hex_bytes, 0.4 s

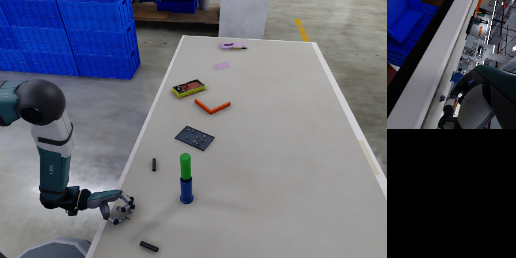R -211 773 446, 72 45 -53, 63 -9 77, 6, tips 18 31 107, 18 63 108, 6 43 74. Base. Camera 1551, 0 66 75, 100 0 0

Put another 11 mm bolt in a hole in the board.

8597FE8207D07C27D2EEA800800800800800800800800800800800800
